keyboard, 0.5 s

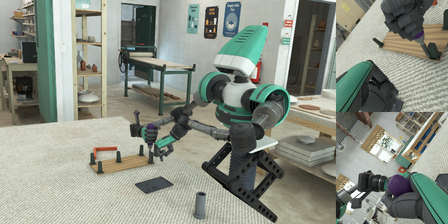R -4 495 1498, 95 -12 -27, -28 -8 -96, 0, tips 36 62 104, 20 35 72, 6 36 69, -9 32 63, -22 31 60. L 1 600 1396, 0 100 -1, 100 0 -2, 0, tips 21 -44 81, 17 -47 124, 6 -43 74, -10 -40 66, -22 -39 60. Base. Camera 686, 1 25 97, 100 -5 0

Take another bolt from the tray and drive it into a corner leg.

R> a1 f2 index -1 0 0
